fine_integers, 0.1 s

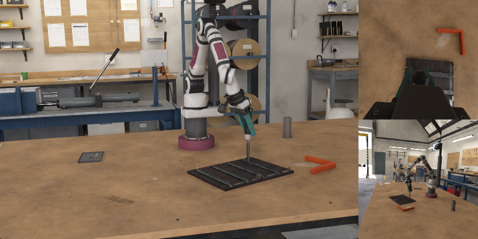R 344 134 131, -15 40 -90, 94 35 0, 27. Camera 1698 -378 447, -97 17 -18, 18 98 -3
34377,13402,13140,-15657,-22674,-3545,2719

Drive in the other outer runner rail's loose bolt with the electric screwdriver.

34633,13046,14244,-15805,-22668,-3487,16
